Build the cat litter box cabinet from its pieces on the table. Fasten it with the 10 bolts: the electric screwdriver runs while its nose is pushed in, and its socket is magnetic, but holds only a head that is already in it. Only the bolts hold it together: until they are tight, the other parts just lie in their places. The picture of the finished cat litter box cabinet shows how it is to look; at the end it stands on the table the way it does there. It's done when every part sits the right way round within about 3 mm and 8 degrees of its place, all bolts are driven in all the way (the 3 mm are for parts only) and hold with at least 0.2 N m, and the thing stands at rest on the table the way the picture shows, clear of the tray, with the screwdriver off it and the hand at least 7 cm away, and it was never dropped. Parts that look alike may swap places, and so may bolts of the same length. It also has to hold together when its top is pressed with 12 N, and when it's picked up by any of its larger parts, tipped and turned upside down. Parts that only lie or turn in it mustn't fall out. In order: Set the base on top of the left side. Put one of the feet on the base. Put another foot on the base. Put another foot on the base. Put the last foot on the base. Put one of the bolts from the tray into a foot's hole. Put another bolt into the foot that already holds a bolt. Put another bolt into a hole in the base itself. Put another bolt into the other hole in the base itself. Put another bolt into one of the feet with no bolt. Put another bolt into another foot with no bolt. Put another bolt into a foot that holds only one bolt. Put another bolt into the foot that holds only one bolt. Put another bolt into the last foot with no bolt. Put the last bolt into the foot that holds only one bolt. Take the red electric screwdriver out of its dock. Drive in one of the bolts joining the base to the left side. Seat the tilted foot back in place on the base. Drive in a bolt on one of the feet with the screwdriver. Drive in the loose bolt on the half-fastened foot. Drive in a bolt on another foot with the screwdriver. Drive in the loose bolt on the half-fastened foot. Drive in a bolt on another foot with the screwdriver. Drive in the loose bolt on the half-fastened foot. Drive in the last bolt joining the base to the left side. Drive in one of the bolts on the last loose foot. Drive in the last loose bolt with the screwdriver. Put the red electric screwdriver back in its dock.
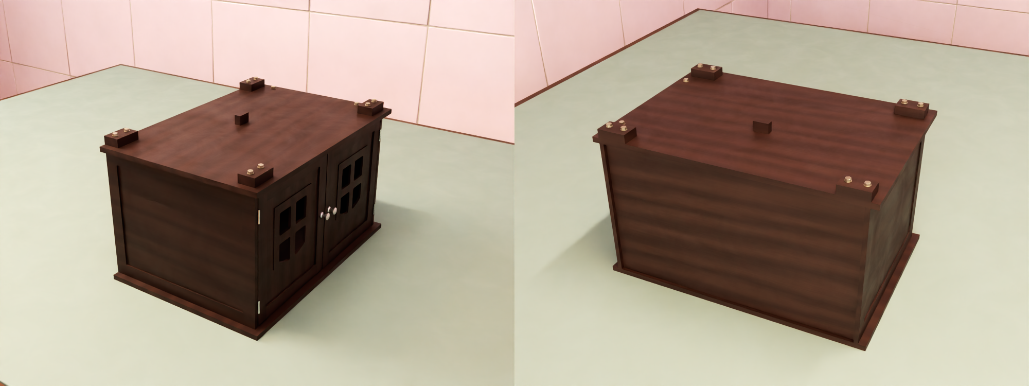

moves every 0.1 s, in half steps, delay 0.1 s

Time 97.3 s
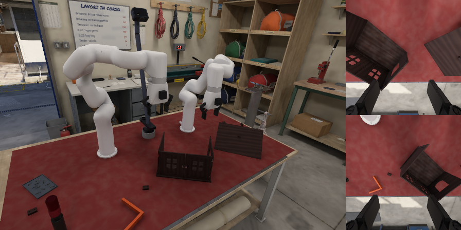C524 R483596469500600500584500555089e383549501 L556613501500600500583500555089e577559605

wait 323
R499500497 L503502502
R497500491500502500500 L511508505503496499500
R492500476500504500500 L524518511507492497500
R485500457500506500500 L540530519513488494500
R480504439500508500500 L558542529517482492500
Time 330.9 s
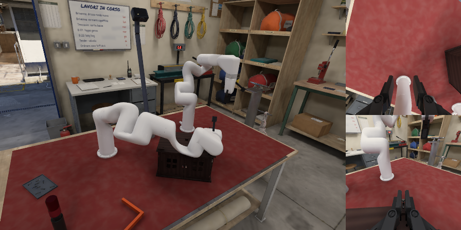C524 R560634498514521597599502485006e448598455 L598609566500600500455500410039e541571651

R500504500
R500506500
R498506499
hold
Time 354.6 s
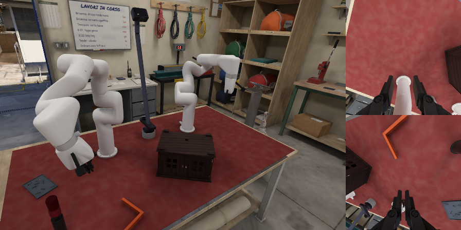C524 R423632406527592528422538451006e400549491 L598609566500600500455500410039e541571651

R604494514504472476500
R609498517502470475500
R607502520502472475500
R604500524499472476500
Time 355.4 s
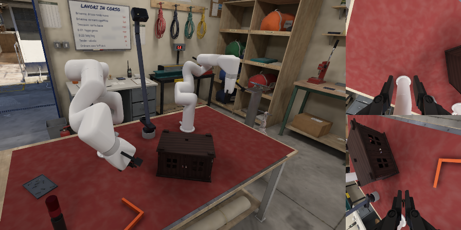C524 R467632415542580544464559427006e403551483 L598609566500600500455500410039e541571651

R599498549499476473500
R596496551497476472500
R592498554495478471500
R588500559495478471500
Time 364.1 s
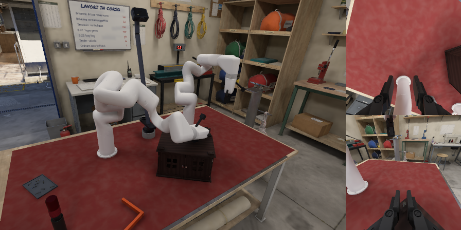C524 R554634498568525569571503430013e426561472 L598609566500600500455500410039e541571651

R458492444506506521500
R447496436508508527500
R438500423510510533500
R435500416508512534500
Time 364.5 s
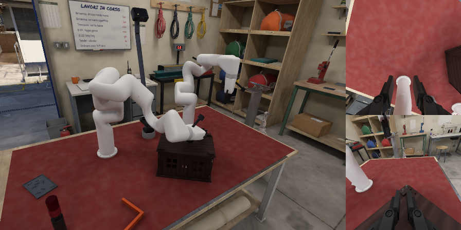C524 R545632487567533567565517426013e419556477 L598609566500600500455500410039e541571651

R435500416510512533500
R434504418510512533500
R436506419510514533500
R433500417510514533500
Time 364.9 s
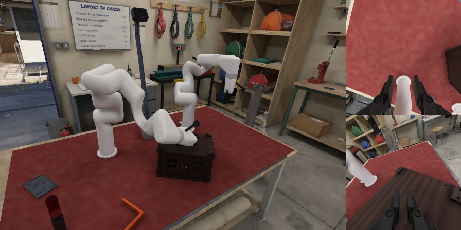C524 R531633470564544563551536422013e414553481 L598609566500600500455500410039e541571651

R428500414510516533500
R426500413508518534500
R427500418508518534500
R426500420510520533500
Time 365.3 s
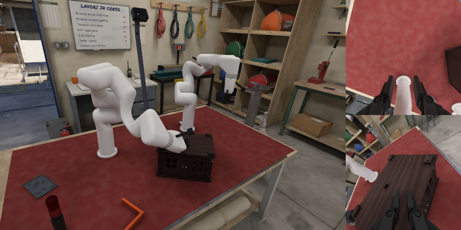C524 R517633452560555558530551420013e410552483 L598609566500600500455500410039e541571651

R425502424508520532500
R426502427506520530500
R425502431506520528500
R418502431506522528500
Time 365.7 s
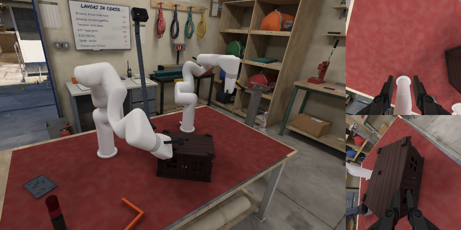C524 R501633437555565552506560420013e408551483 L598609566500600500455500410039e541571651

R413500435505524529500
R411502439505524529500
R411502443506524528500
R410504448504524527500
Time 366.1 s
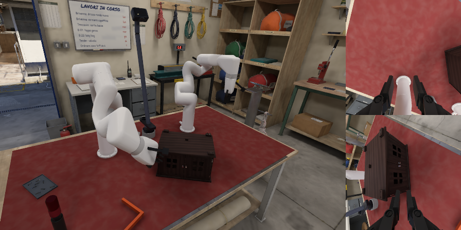C524 R485633425551573546483561423013e406551484 L598609566500600500455500410039e541571651

R410504455502524526500
R405500459502526526500
R397500460504528527500
R394498464502528526500
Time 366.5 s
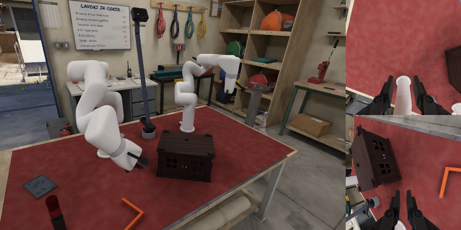C524 R463634414544581538455557431013e403550486 L598609566500600500455500410039e541571651

R395500466502530526500
R396498469501530524500
R395500474501530524500
R397500478499530523500
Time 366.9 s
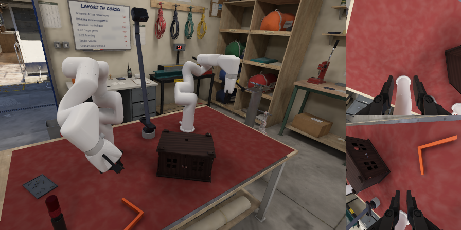C524 R441634407537588531432548444013e401549489 L598609566500600500455500410039e541571651

R400500481498530521500
R395504485498532521500
R391510490498532521500
R392512496496532521500
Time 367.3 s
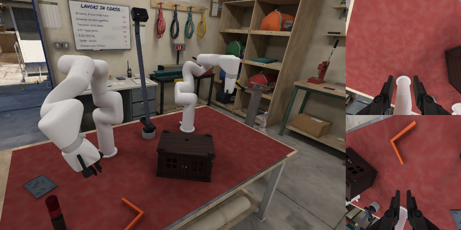C524 R420634404530593523415536462013e399548493 L598609566500600500455500410039e541571651

R395516503495532518500
R401520504495532518500
R401528511495532518500
R405534514493532517500
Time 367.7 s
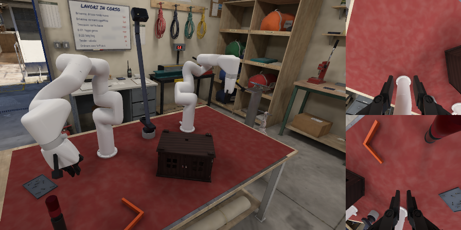C524 R398638404521597514405524482013e398547497 L598609566500600500455500410039e541571651

R401542519492536516500
R406548522493534514500
R407550525492534516500
R406552529490536515500
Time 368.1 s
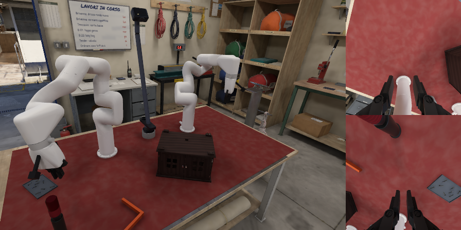C524 R378647408513599505401513505013e397547501 L598609566500600500455500410039e541571651

R411552532489534512500
R411552532489534512500
R418556530489532512500
R415560530488534511500
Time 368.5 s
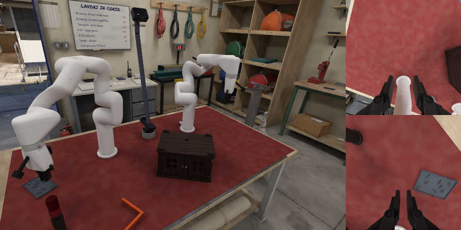C524 R361656414506600497404506527013e396547502 L598609566500600500455500410039e541571651

R410560531486536510500
R414558529486534510500
R417560531486534510500
R429558525486530507500
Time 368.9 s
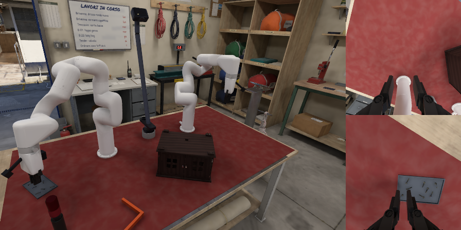C524 R341669421496599487414503552013e391548495 L598609566500600500455500410039e541571651

R445548518488524507500
R461542515492518504500
R477528509495510504500
R489518502e484506487
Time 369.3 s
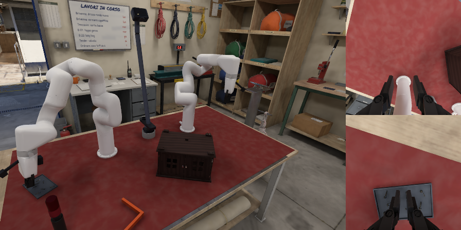C524 R331679425491598482424505564013e387550488 L598609566500600500455500410039e541571651

R497510498
hold
R501500498
hold
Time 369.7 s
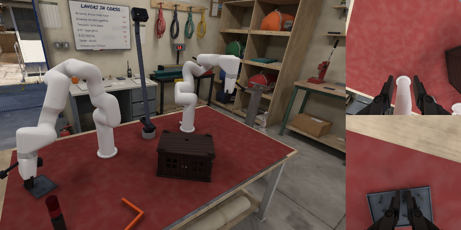C524 R330681425489598481424504565013e385551488 L598609566500600500455500410039e541571651

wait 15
R500500500500500500497
R500502500500502500500
R500504500
R502506501
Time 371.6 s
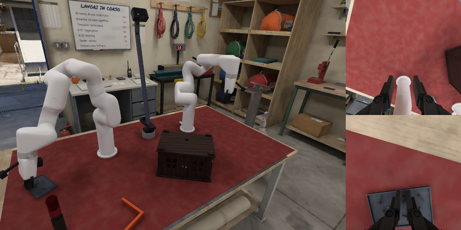C524 R330681425489598481424504565010e385551487 L598609566500600500455500410039e541571651

R502508501
R500510500
R500512500
R498508499
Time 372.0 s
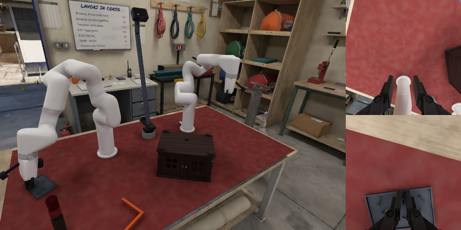C524 R330683425489598481424504565010e384551486 L598609566500600500455500410039e541571651

R499506502
hold
R500502500
R500502500
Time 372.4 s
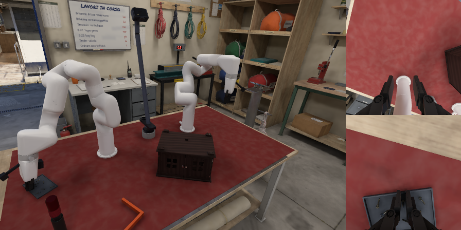C524 R330684425489598481424504565010e384551485 L598609566500600500455500410039e541571651

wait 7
R500502500500500500490
hold
hold
hold
hold
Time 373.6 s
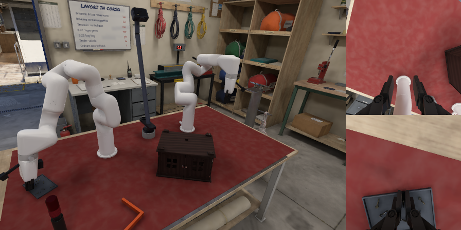C524 R330684425489598481424504565007e384551485 L598609566500600500455500410039e541571651

hold
hold
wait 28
R502498501
R502494501
